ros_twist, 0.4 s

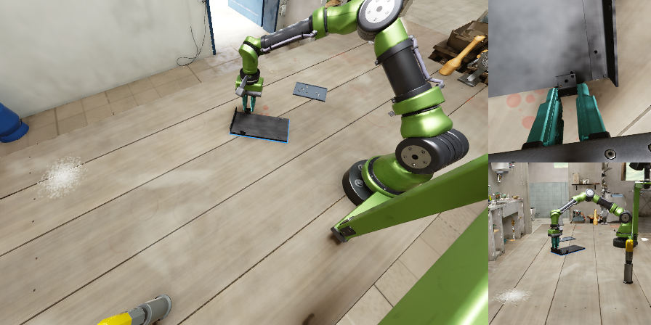R 503 135 35, 0 0 -100, 70 71 0, 20. Camera 37 463 531, 43 -28 -85, -55 -84 0

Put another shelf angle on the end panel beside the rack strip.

twist: {linear: {x: -0.003, y: 0.001, z: -0.012}, angular: {x: 0.00, y: 0.00, z: 0.00}}
gripper: {position: 0.012}
